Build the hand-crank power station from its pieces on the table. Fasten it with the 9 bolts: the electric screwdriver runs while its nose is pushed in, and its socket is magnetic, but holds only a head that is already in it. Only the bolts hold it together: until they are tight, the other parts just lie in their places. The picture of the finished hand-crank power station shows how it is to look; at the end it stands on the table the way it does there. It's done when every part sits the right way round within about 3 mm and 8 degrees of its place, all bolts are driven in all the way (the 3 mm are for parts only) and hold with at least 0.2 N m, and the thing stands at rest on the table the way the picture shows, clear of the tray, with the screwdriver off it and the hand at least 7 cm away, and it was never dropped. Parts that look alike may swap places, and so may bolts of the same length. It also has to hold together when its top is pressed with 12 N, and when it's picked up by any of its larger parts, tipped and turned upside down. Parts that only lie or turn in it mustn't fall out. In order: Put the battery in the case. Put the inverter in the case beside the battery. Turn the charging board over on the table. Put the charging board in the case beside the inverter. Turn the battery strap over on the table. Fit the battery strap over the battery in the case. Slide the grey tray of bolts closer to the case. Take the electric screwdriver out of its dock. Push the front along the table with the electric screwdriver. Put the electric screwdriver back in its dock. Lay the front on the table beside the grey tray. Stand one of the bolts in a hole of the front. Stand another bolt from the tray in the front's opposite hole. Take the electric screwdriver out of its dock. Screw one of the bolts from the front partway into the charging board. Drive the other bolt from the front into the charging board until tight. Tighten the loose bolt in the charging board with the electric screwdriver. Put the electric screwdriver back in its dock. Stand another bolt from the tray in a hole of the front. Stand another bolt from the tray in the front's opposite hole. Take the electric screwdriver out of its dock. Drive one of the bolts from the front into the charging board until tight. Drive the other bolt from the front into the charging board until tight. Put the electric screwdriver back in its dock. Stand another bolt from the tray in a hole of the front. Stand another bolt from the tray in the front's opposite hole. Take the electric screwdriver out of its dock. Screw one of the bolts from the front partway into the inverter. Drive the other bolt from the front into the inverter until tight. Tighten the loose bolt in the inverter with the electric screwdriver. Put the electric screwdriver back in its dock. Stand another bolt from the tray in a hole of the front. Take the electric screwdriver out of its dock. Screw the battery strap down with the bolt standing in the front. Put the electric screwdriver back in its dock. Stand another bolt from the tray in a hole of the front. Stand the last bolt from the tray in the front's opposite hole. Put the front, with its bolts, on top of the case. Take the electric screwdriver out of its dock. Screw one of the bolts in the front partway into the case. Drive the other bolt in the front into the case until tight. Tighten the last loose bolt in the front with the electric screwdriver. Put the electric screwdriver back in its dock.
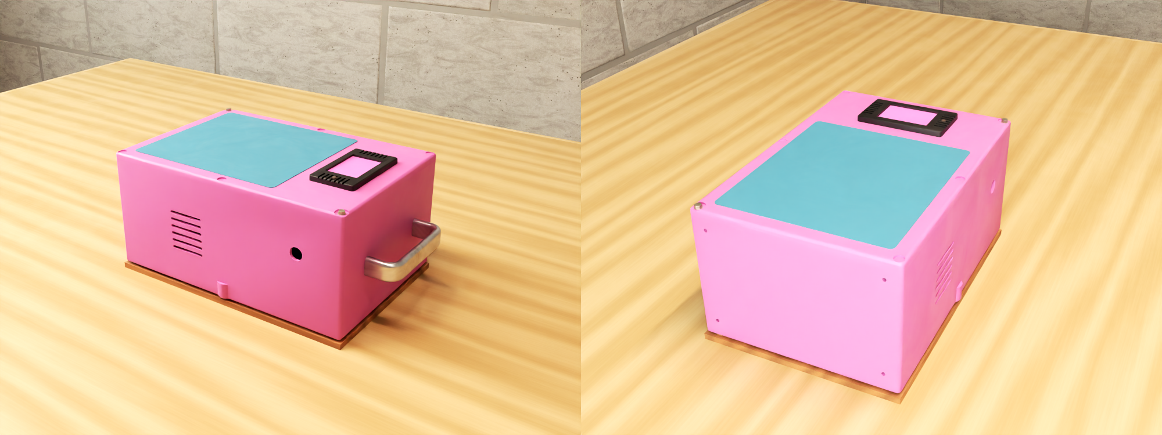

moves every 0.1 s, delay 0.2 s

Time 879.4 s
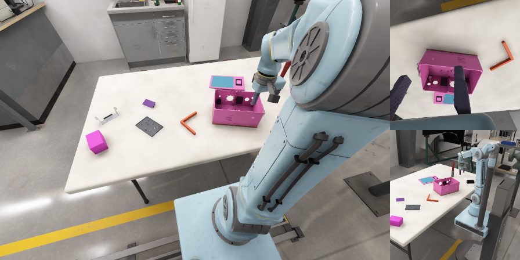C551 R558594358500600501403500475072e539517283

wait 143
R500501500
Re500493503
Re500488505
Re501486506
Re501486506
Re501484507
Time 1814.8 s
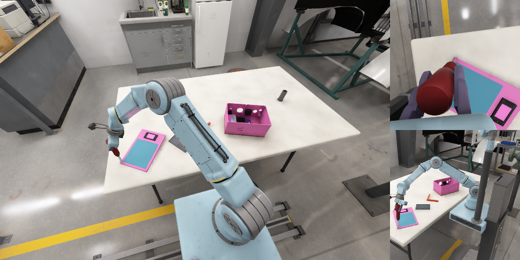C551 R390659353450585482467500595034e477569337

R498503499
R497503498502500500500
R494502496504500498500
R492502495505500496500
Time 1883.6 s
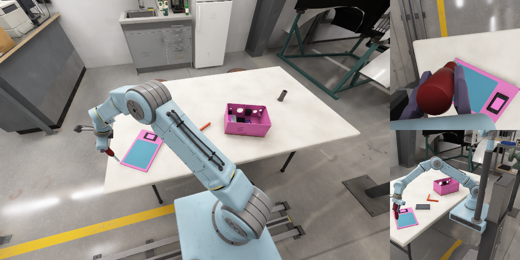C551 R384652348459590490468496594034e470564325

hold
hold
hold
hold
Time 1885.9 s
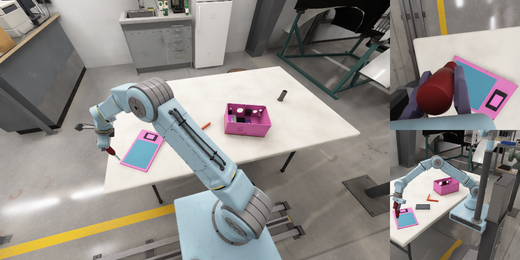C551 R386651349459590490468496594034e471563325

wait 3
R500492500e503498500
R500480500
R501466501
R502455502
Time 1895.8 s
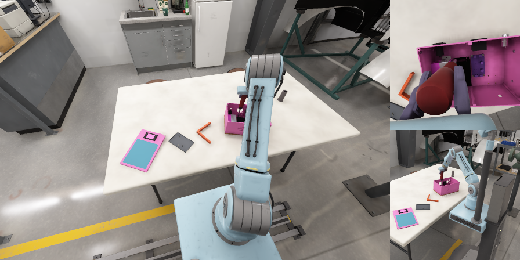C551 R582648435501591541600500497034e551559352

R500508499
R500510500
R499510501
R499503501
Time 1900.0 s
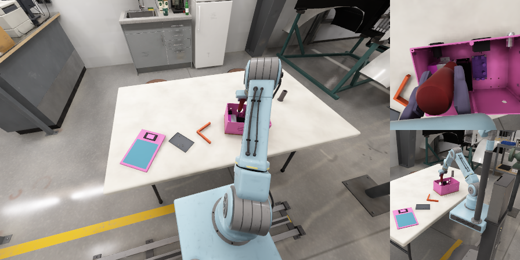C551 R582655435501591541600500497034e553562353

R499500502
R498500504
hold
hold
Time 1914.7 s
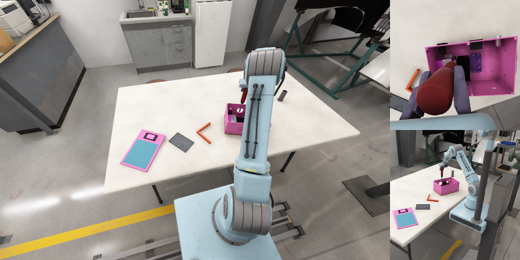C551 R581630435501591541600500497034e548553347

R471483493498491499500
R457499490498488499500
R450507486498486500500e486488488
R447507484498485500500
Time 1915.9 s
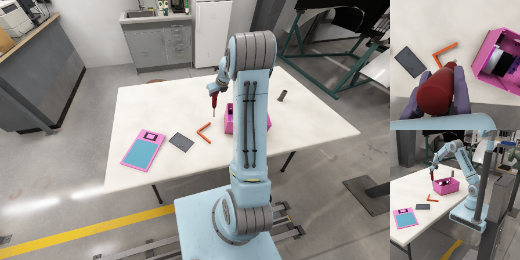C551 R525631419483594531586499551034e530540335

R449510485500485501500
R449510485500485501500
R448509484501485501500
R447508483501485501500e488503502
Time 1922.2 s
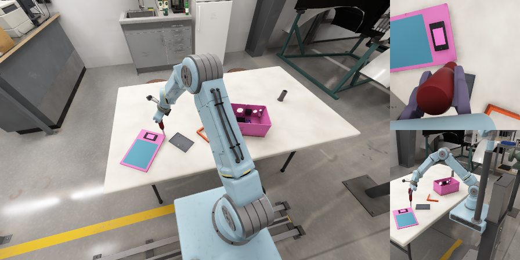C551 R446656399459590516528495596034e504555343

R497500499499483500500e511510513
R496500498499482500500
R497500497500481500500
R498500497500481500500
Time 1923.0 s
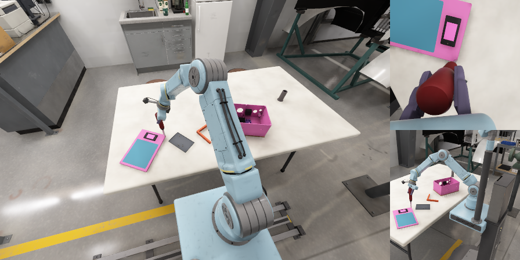C551 R444657398458591495480496598034e509563351

R496499497500481499500
R497499496500481500500
R498499496500482500500
R500499497499483500500
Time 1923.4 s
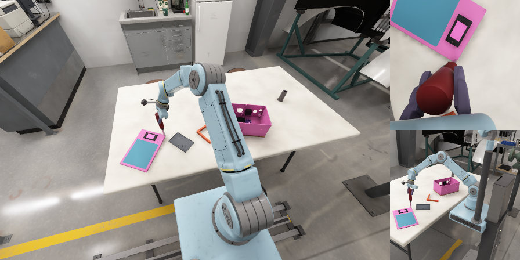C551 R443657397462591483453497588034e508567354

R499499498499488500500
hold
R499499501500505501500
R500499504500514501500
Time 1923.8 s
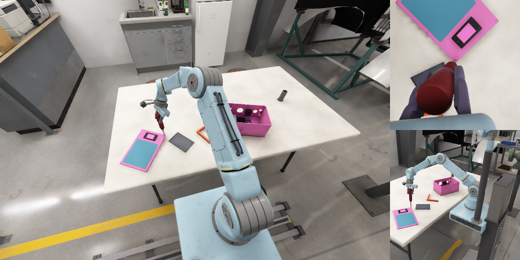C551 R443657396467591475436498577034e507570355

R501499503500518501500e507491497
R501499502500519501500
R502499501500519501500
R504499501500519501500
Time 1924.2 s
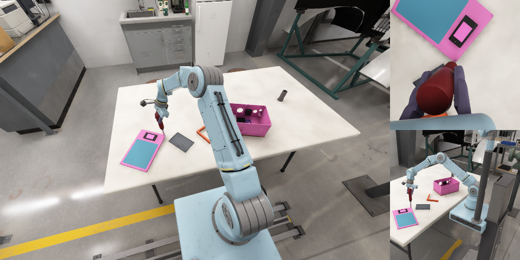C551 R443657397461591484456497589034e509567354

R504499502500518501500
R504499503499518501500
R503500503500518501500
R502500502500519500500
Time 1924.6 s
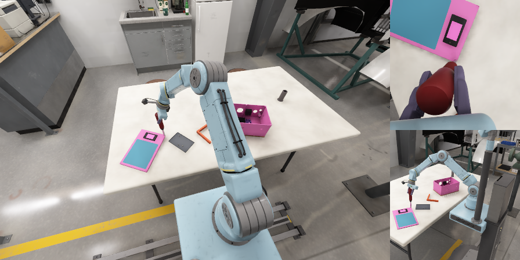C551 R444657398457590495479496598034e510562351

R502499501500518500500
R502499500500518500500
R504499500500519501500
R505499500500518501500
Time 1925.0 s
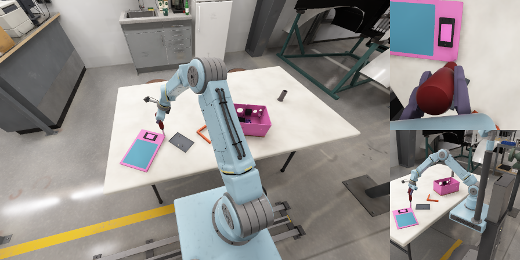C551 R445657399457590507506496600034e507558347

R504499500500512500500
R501499500
hold
hold
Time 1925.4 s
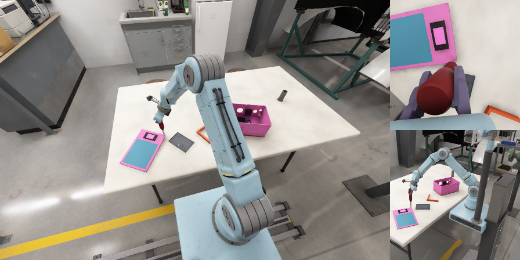C551 R447657399458589517528495596034e505555344

R500499500
hold
hold
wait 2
R500497500
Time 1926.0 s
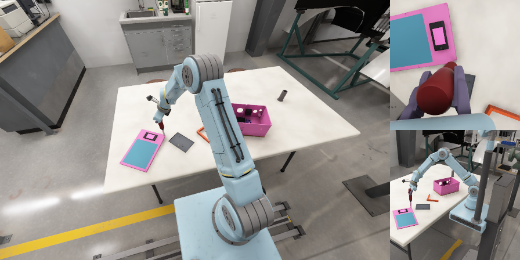C551 R446657399459590516527495596034e505555344

R500496500
R500495500
R500495499
R501495499
R501494499
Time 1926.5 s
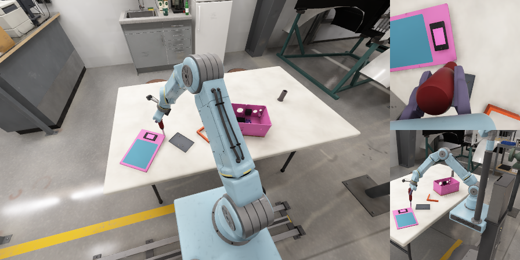C551 R446655399459590516527495596034e505554343

R501492500
R501490500
R500488500
R500488499
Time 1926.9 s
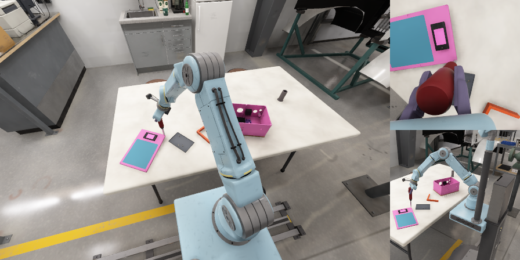C551 R447653399459590516527495596034e505553342

R505490498
R508493497
R506495498
hold
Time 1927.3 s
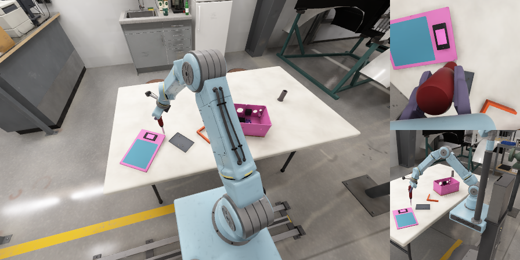C551 R448649398459590516527495596034e507550340

hold
hold
hold
hold
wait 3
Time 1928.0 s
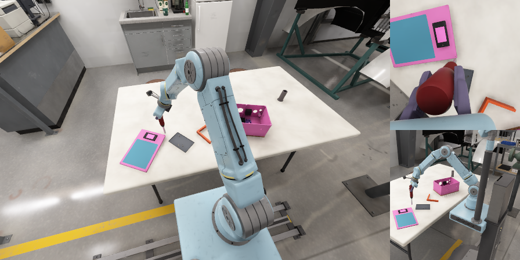C551 R449648398459590516527495596034e507549339

hold
hold
hold
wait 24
R500495500
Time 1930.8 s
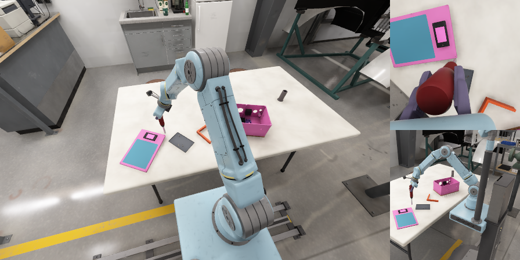C551 R449648398459590516527495596034e507549339

R500485500
R501472500e505487489
R502459500
R506452501500502500500
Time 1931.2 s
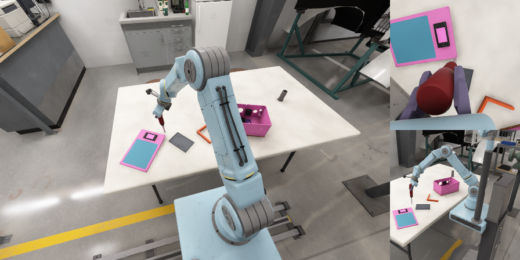C551 R449642398459590516527495596034e508547337

R512451503499504500500
R522456506499506499500
R534466511498509498500
R543478512498511498500
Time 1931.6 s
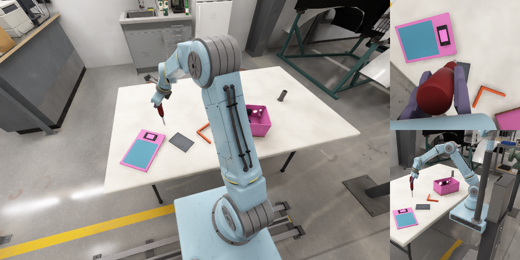C551 R454622399460590517532496594034e511538328

R549488513498513499500
R552495513498514499500
R552498513498514498500e518496499
R553498513498514498500
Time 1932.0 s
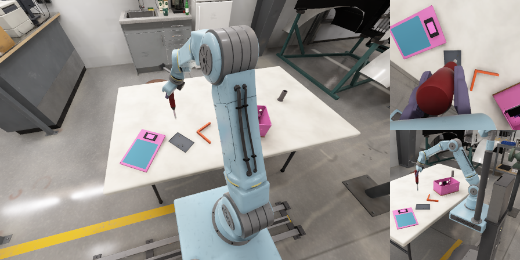C551 R474616404466591521549498587034e518534325

R554498513498514498500
R552499513498514499500
R552500514499514499500
R553499513499514499500
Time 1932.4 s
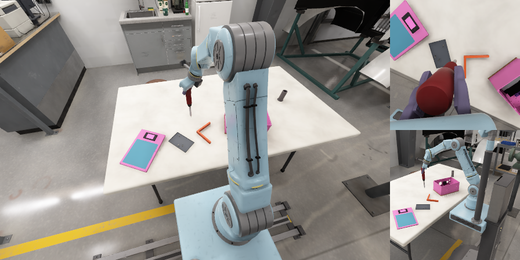C551 R497616410473593525566499575034e525533325

R553498513499514499500
R552498514499514499500
R551499515500514499500
R550499515501514500500
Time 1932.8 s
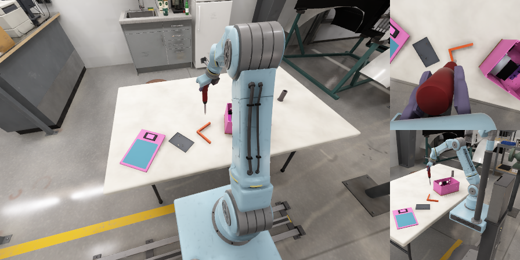C551 R523615417481594529582499557034e530534327

R550499514501514500500
R553499514500514500500e518507511
R552499514500514500500
R552500514501514500500
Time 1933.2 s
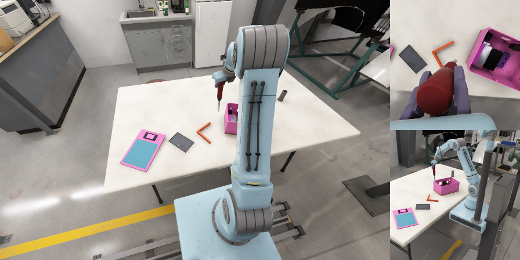C551 R545615423487594533592499539034e536537331

R552500513502514500500
R552500512502513500500
R553499513502513501500
R554501513502514501500
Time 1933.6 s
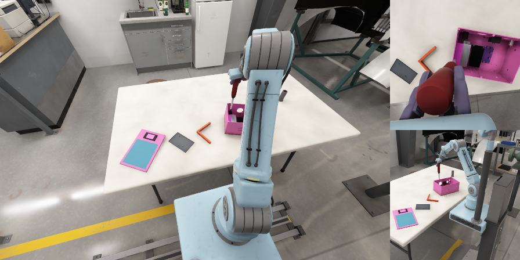C551 R565616428494593537598498521034e543541337

R552503513502514501500
R545509511502513501500
R530522507502508500500
R517534503501505500500
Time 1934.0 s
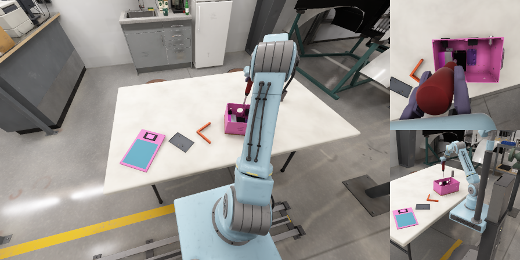C551 R587618433499592540600500501034e551549343

R505539500e509512508
R500539499500500500500
R500538499
R500535499
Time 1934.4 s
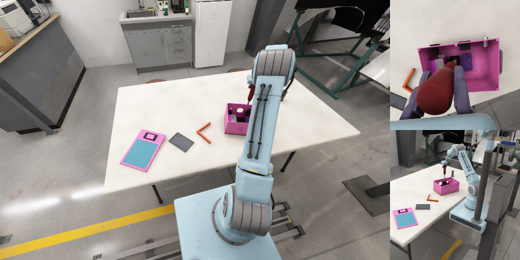C551 R591634434502591541600500497034e555555347

R500529499
R500520499
R499509500
hold
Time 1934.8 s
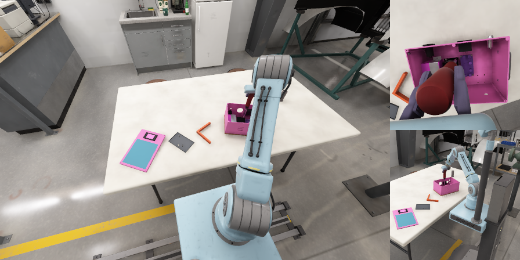C551 R592647434502591541600500497034e557560351

hold
hold
hold
hold
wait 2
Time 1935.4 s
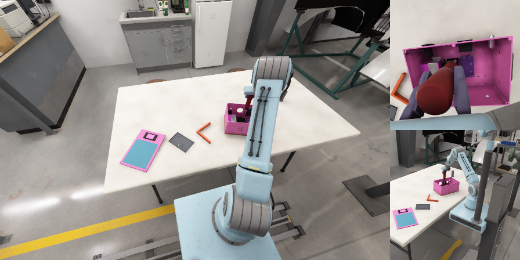C551 R592647434502591541600500497034e558560351

hold
hold
hold
hold
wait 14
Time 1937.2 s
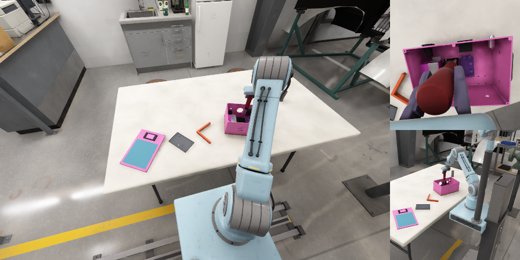C551 R592647434502591541600500497034e558560351

hold
hold
hold
hold
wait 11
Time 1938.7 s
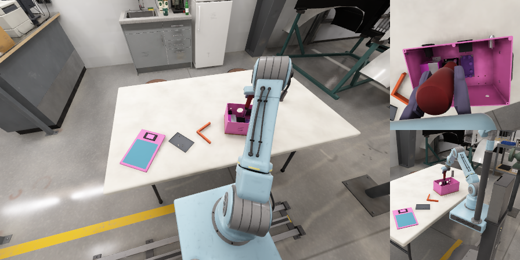C551 R592647434502591541600500497034e558560351

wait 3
R500501500
R500504500
R500506500
R500506500
R500505500
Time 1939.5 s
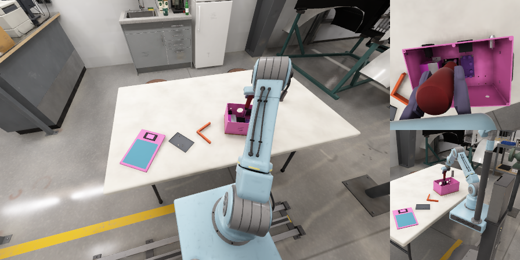C551 R592649434502591541600500497034e558561352

R500506500
R500504499
hold
R500499500
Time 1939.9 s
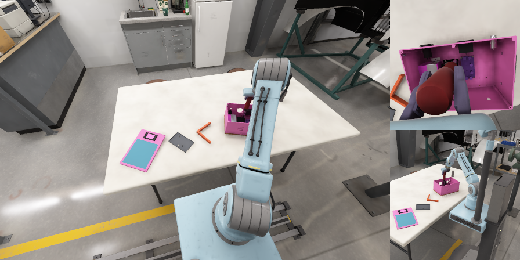C551 R591652434502591541600500497034e558562352

hold
hold
hold
hold
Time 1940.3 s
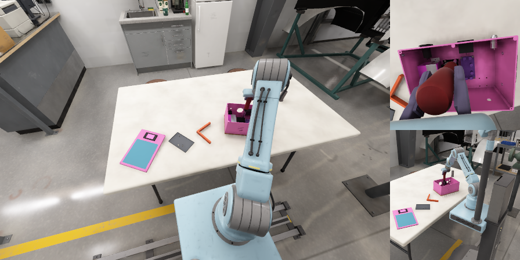C551 R591652434502591541600500497034e558562352

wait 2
R500500499
R500501499
R500502500
hold
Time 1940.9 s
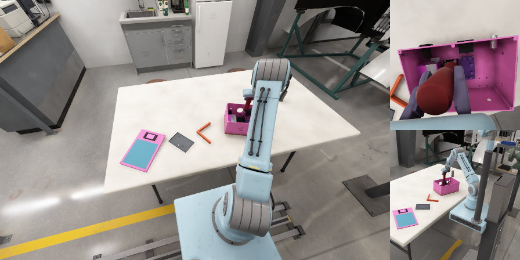C551 R591652434502591541600500497034e558562352

R500501500
hold
hold
R500500500
